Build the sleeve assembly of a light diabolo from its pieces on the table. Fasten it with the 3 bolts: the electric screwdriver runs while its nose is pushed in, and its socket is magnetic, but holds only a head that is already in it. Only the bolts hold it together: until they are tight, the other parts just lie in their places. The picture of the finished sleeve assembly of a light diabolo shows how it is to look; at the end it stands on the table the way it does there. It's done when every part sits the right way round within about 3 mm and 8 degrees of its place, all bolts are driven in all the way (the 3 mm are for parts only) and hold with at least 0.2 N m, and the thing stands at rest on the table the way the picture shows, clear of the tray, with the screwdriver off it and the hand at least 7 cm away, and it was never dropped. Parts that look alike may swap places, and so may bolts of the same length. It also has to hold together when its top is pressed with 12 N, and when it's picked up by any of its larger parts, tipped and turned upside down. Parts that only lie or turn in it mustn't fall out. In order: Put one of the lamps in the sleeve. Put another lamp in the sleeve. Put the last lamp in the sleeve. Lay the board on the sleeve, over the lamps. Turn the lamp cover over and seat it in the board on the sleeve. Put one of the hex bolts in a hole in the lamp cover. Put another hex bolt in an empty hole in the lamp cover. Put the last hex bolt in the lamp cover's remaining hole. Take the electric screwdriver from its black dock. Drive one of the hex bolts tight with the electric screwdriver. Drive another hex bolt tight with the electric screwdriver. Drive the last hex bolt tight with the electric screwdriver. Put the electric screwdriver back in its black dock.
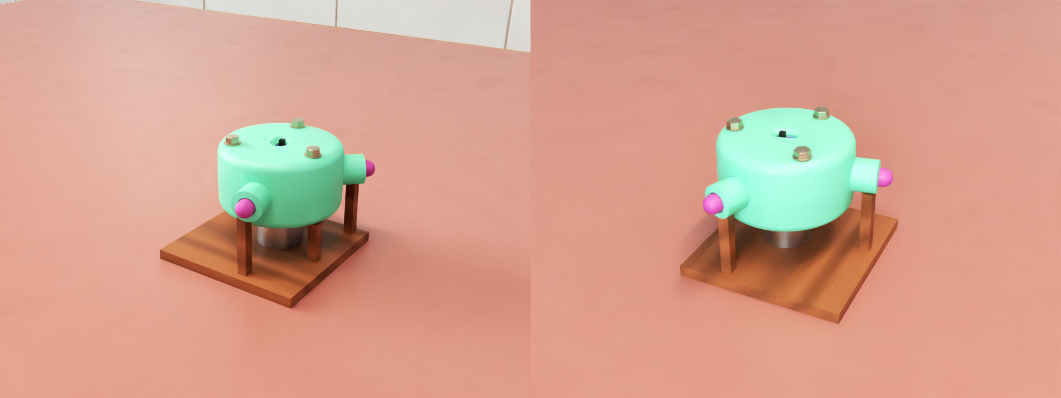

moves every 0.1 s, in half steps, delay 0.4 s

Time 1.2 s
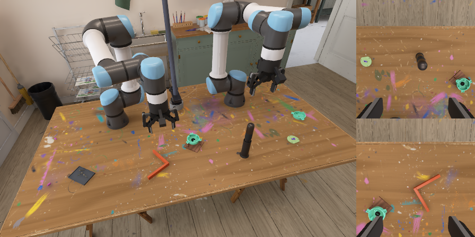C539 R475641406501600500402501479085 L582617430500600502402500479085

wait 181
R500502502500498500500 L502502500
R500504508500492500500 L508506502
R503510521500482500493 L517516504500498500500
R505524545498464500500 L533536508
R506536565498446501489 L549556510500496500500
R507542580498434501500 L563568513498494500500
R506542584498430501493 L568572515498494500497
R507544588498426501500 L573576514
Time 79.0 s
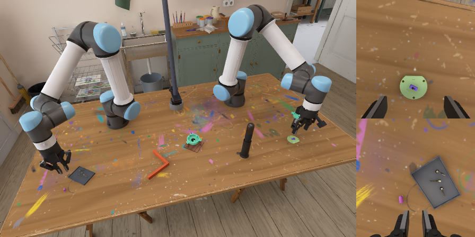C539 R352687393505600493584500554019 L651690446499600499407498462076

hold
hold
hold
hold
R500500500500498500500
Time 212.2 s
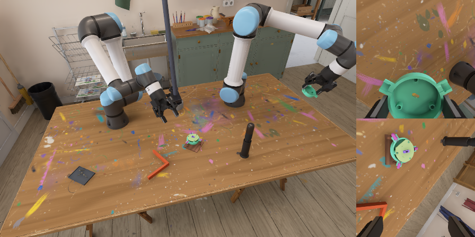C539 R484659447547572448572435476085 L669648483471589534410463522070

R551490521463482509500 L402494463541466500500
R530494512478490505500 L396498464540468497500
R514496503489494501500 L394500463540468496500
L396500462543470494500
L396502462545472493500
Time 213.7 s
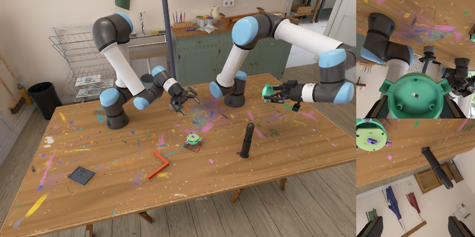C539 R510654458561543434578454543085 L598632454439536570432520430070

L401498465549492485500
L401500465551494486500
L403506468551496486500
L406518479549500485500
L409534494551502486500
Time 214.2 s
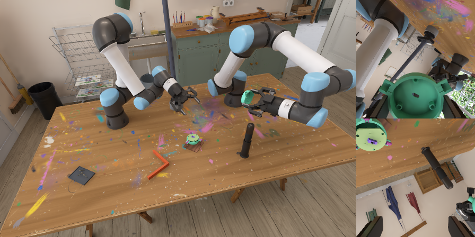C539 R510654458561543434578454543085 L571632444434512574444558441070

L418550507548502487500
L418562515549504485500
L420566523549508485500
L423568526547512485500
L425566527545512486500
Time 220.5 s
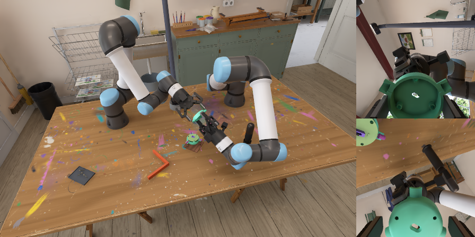C539 R516658450561544434578454542081 L517658446439456567471590533070

R500500500500500500490
hold
hold
hold
hold
hold
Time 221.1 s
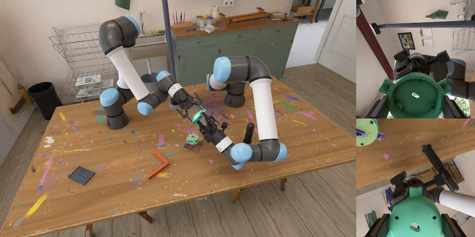C539 R516658450561544434578454542070 L517658446439456567471590533070

hold
hold
L500500500500500500514
L500500500500500500512
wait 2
L502500499
L506504493
L514510485
L524516471
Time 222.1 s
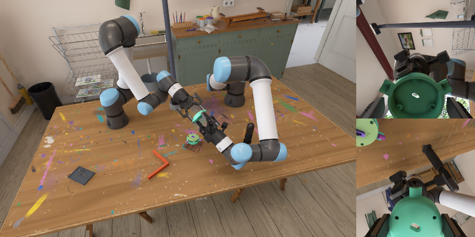C539 R516658450561544434578454542070 L517658446439456567471590533082

L529520464
L524518471
L517512482
L506504491
hold
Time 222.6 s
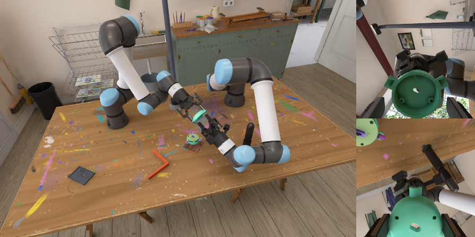C539 R516658450561544434578454542070 L520660443439457567471590533082

hold
hold
hold
hold
hold
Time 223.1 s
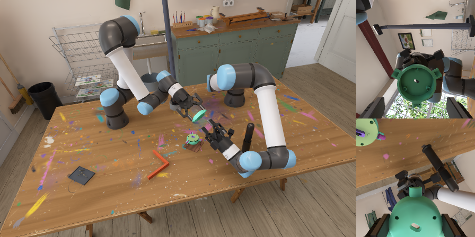C539 R516658450561544434578454542070 L524663438439456567471590533082

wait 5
L502500500498500500500
R498504501503500503500 L507498496495500497500
R497512503512500511500 L515494489490500491500
R491528510525500523500 L531486475478500480500
R485542517539500534500 L549480461466500469500
R482552522549500543500 L566474450456500460500
R479554526556500549500 L571474445453500457500
R476554529557502551500 L575470440449498456500
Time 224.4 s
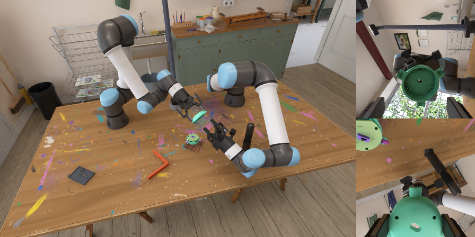C539 R516660450559551437581456539070 L526662437438463569476593528082

R474552529556502549500 L572470442449500455500
R475548527554502546500 L577470449448500452500
R480538522548500541500 L575474463447500454500
R486526515534500529500 L580472491447500454500
R492516506518500517500 L582470520447500454500
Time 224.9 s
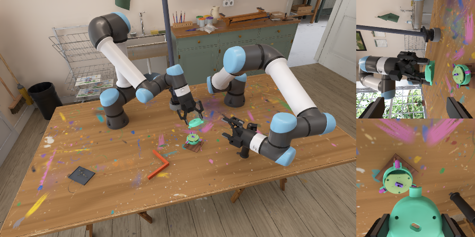C539 R511674456528591470595479523070 L545655422434518573512598487082

R498508501508500508500 L581470541447500454500
R500504500 L580468553446502452500
L579466557446502452500
L577464554448500452500
L570468548453500455500
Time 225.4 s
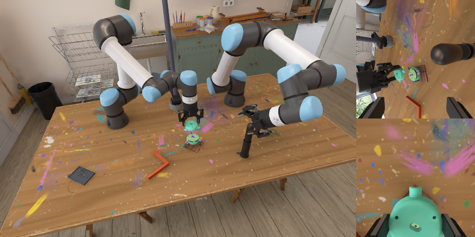C539 R507681460502600500598498519070 L567648419453572551549569447082

L559474544458502461500
L540484530472502472500
L524490518484500482500
L513498507494500490500
L503500503
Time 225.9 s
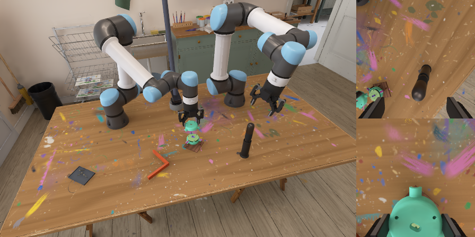C539 R507682460501600501598499518070 L587639433489599512566517427082

hold
hold
hold
hold
hold
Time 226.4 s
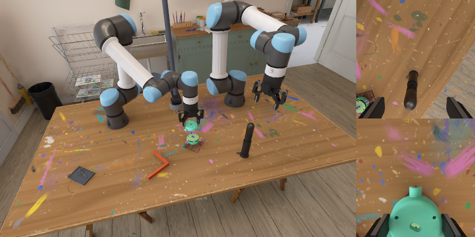C539 R507682461501600501598499519070 L592637436500600501567501426082

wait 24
R501504496
R502510490
R504520483
R506528475
R507534471
R507534471
R503530480
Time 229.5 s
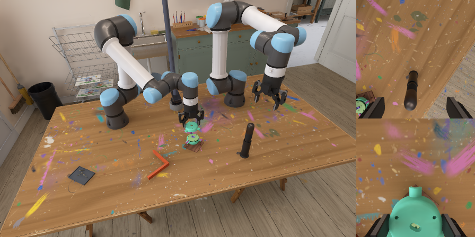C539 R508683459501600501598499519070 L592637436500600501567501426082

R500524490498498500500
R500514498
R500508500
hold
hold
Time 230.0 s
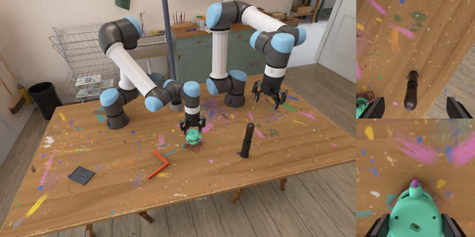C539 R509692453501600501598499519070 L591637436500600501567501426082

hold
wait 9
R502500500500502502500
R502502500501502502500
hold
hold
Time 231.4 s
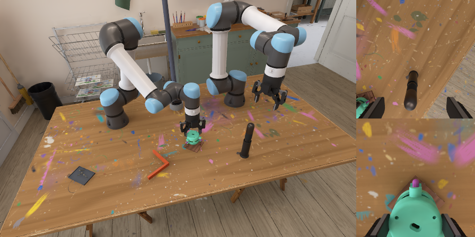C539 R509693453501600500598499519070 L592637436500600501567501426082

hold
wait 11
R500504500
R502506500501500502500
R502506500
R500504500
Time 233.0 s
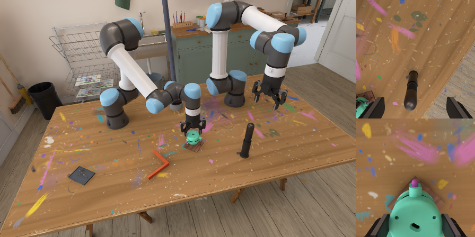C539 R509694453500600501598500519070 L592637436500600501567501426082

hold
hold
hold
hold
hold
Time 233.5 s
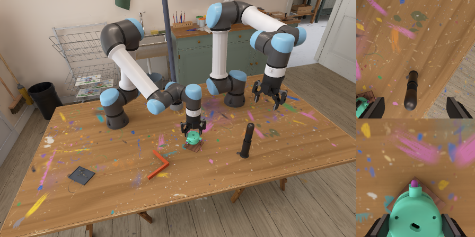C539 R509695453499600501598501519070 L592637436500600501567501426082

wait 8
R498500501499500498500
hold
R500498500
hold
hold
hold
hold
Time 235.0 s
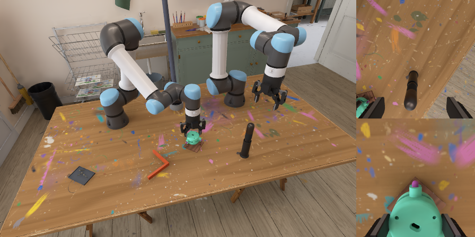C539 R509695453500600501598500519070 L592637436500600501567501426082

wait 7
R500504500500500502500
R500506500
R500508500
R500508500
R500506500
R500504500
hold
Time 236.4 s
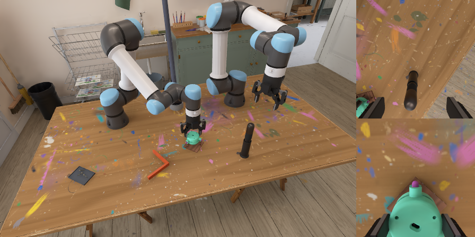C539 R509696453499600501598501519070 L592637436500600501567501426082

hold
hold
hold
hold
hold
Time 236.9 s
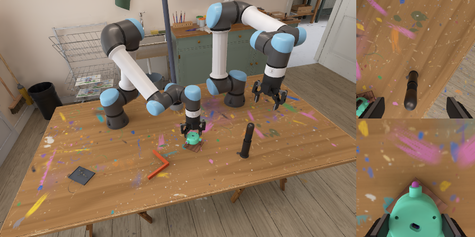C539 R509697453499600500598501519070 L592637436500600501567501426082

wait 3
R500504500500500500514
hold
R500502500500500502493
hold
hold
R500500500500500500503
R500500500500500500506
hold
